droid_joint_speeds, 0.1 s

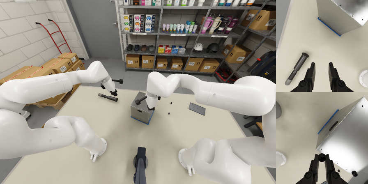R joints 60 -18 -9 131 -3 67 -58, 304 -36 1010, 0 0 -100, 94 35 0, 15. L joints -143 31 151 141 -2 59 -60, 417 260 1010, 8 -24 -97, -95 -32 0, 30. Camera -81 9 1568, 68 8 -73, 11 -99 0

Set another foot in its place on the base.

[0.00, 0.01, 0.00, 0.05, 0.00, -0.06, 0.00, 0.90, 0.00, 0.00, 0.00, 0.00, 0.00, 0.00, 0.00, 0.67]
